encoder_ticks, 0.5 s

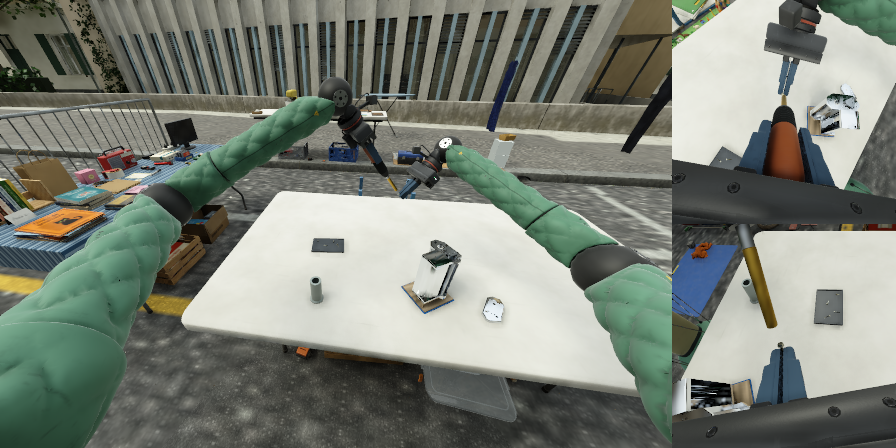R joints 75 31 -60 72 -66 95 -73, 908 -123 305, -30 64 -71, 91 42 0, 2. L joints 83 31 -61 96 -92 79 -1, 853 -10 455, 26 -55 -79, -91 -43 0, 30. Torso joints 658. Base. Camera 155 11 675, 82 12 -56, 14 -99 0
2900,2406,1363,2865,1298,3126,1219,2,2997,2397,1357,3146,996,2942,2031,30,658,0,0,2048

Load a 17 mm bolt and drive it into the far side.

2901,2406,1364,2864,1299,3128,1218,0,2992,2395,1356,3145,989,2933,2029,0,658,0,0,2048
